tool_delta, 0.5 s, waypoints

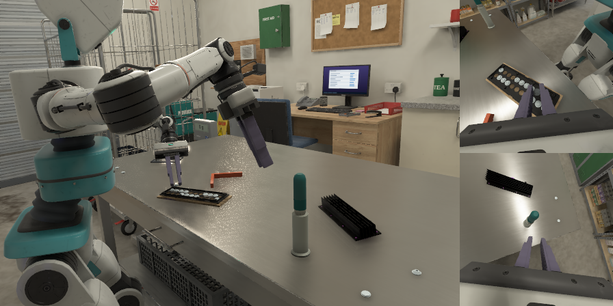R 66 220 777, 36 92 -11, 22 -20 -95, 22. L -226 416 1246, 16 71 -68, -97 0 -24, 18. Base. Camera 472, -1 25 97, 100 6 0

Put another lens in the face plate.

R500500500 L495500522500500500495 B500500500
